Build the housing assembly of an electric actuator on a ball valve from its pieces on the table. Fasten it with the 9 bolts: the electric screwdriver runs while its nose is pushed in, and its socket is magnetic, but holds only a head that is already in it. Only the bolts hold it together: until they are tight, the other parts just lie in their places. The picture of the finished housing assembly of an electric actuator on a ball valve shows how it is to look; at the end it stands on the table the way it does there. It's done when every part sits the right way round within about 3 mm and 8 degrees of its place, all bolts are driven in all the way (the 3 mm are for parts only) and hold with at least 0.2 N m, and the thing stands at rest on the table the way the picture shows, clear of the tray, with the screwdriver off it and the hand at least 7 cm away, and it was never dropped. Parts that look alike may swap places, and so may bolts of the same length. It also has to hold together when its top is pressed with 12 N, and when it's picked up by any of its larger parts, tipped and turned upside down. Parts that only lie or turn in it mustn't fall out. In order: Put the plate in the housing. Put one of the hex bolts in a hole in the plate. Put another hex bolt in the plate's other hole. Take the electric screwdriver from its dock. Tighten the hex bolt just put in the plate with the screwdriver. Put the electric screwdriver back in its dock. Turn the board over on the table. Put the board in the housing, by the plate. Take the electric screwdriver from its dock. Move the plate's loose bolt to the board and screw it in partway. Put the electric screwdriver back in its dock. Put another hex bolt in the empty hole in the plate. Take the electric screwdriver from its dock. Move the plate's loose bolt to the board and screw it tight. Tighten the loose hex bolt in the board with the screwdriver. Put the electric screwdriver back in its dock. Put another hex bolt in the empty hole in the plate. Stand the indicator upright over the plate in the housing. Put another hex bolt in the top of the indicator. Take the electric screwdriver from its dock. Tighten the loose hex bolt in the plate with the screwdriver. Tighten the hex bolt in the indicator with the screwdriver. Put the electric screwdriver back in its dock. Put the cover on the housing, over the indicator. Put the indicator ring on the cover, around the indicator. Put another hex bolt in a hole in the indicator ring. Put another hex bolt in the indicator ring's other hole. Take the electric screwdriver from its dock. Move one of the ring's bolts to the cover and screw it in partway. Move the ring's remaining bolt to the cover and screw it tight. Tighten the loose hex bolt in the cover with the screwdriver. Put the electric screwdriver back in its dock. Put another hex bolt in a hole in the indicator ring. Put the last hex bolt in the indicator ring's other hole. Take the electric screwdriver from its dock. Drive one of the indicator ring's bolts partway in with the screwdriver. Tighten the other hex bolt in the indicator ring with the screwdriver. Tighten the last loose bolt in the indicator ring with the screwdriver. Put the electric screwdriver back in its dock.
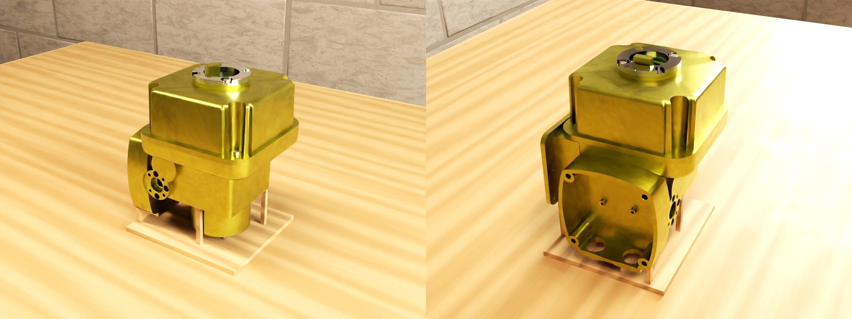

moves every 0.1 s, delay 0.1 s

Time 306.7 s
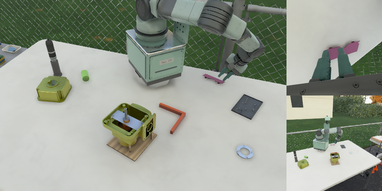C540 R598690513463589528429454553019e561590466

R498499499504519504500
R498499499504519504496
R498498499505519503500
R498499499505519503497e480508487
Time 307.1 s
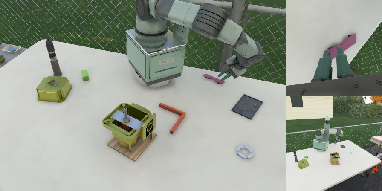C540 R598689513468585542448448568015e556592462

R499499499505519503500
R500499499505519503500
R500499499506519502500
R500500499506519501497
